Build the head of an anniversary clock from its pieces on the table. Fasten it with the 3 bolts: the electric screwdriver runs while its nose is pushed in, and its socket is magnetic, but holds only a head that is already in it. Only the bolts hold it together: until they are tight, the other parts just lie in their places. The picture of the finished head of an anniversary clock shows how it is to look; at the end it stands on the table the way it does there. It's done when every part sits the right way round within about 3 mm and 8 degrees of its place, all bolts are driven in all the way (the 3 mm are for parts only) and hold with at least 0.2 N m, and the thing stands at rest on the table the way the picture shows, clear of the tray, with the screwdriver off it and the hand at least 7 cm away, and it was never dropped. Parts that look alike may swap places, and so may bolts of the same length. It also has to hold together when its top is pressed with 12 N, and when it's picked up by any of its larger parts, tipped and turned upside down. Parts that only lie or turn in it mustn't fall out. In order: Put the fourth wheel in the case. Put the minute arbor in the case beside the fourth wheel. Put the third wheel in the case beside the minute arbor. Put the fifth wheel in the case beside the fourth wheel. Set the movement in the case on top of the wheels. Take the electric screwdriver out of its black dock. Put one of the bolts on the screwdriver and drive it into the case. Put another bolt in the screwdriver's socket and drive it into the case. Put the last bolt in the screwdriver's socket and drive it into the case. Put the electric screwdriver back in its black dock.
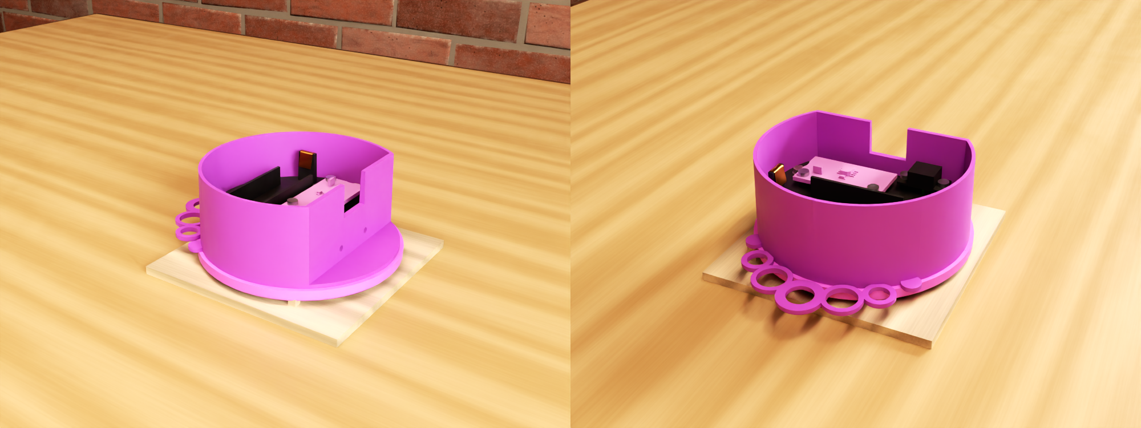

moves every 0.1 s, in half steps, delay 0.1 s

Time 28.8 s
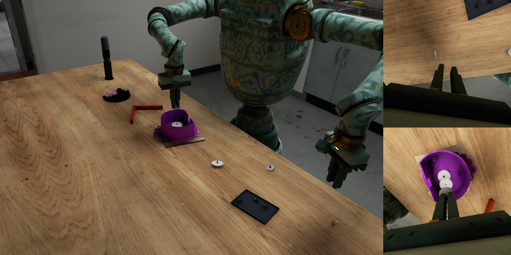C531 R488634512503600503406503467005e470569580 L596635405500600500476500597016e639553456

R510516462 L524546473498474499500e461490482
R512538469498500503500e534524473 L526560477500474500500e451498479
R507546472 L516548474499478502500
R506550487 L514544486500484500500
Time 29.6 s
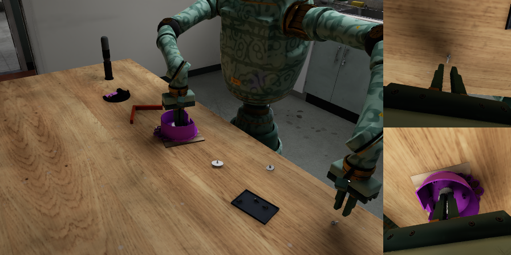C531 R491649502501600500406501467005e480578572 L601650397500600500453500588016e626552450

R503510500
R502504501
hold
hold
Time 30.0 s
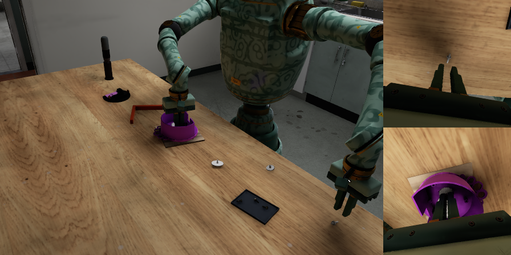C531 R491652502501600500406501467005e481580571 L602650397500600500453500588016e626552450

hold
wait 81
R500500500
R500502500
R501504498502498501500
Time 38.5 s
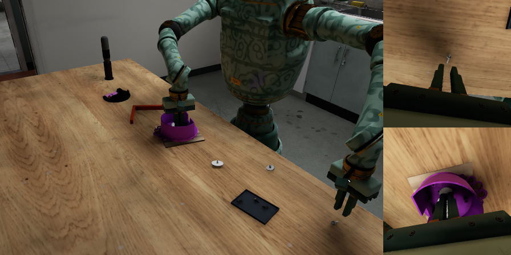C531 R491653502501600500406501467005e481580571 L602650397500600500453500588016e626552450

R501506498
R501506498
R500504500
R499502502
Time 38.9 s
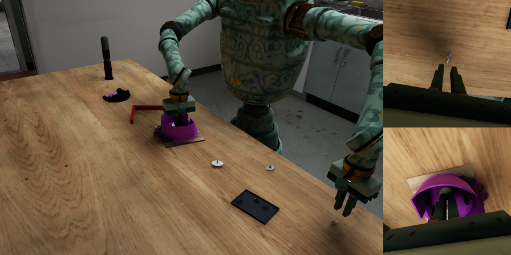C531 R491654501500600501406501466005e482580570 L602650397500600500453500588016e626552450

R499502502
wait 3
Re500490497
hold
R500500500
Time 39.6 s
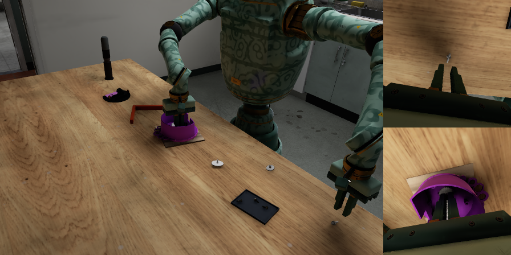C531 R491654501500600500406501466005e482580570 L602650397500600500453500588016e626552450

hold
R501500498
R500500497
R502500497
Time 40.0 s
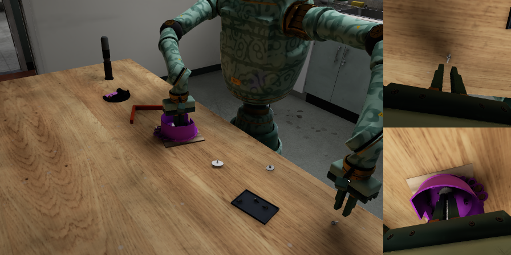C531 R491654501500600501406500466005e483579570 L602650397500600500453500588016e626552450

hold
R502500501
hold
R500500503
hold
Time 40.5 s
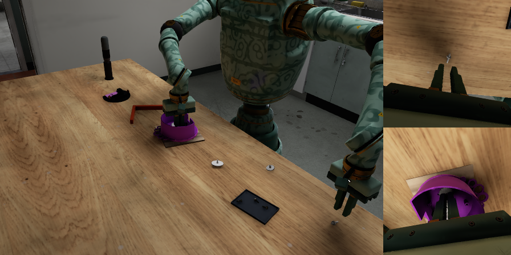C531 R491654501500600500406500466005e483579570 L602650397500600500453500588016e626552450

R499500502
hold
R500500500
hold
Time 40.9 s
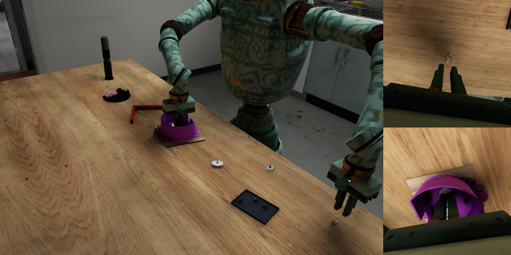C531 R491654501500600500406501466005e483579570 L602650397500600500453500588016e626552450

R502500501
hold
R500502500
hold
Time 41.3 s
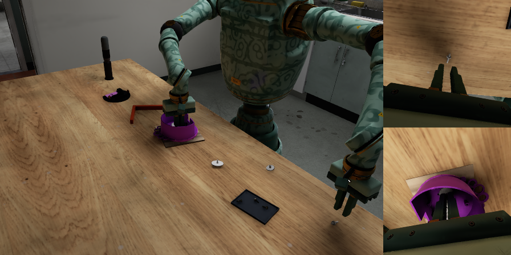C531 R491655501500600501406500466005e483579570 L602650397500600500453500588016e626552450

hold
hold
hold
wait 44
R500500500500500500514
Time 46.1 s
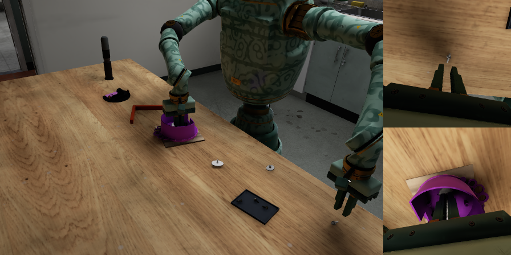C531 R491655501500600501406500466005e483579569 L602650397500600500453500588016e626552450

R500500500500500500508 L500498500
hold
R500500503 L500498500
R500498503 L500502500
